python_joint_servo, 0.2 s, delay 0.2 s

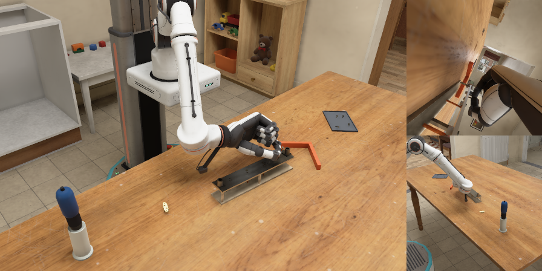R joints 33 52 90 -73 -105 -10, 700 -81 70, 83 48 -27, -50 87 0, 0, tips 24 58 154, 27 74 157, 9 63 92, -14 60 82, -30 58 74. Torso joints 448. Base. Camera 1178 -887 717, -60 58 -55, 69 72 1
arm.servo_j([0.568, 0.911, 1.563, -1.276, -1.830, -0.170])
arm.gripper.move(0.000)
arm.move_thumb(0.024, 0.058, 0.154)
arm.move_index(0.027, 0.074, 0.157)
arm.move_middle(0.009, 0.063, 0.092)
arm.move_ring(-0.014, 0.060, 0.082)
arm.move_little(-0.030, 0.058, 0.074)
torso.move(0.448)
base.move(0.000, 0.000, 0.000)

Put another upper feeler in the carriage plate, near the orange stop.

arm.servo_j([0.563, 0.883, 1.566, -1.314, -1.803, -0.127])
arm.move_thumb(0.026, 0.062, 0.152)
arm.move_index(0.027, 0.071, 0.155)
arm.move_middle(0.009, 0.063, 0.093)
arm.move_ring(-0.014, 0.060, 0.081)
arm.move_little(-0.030, 0.058, 0.075)
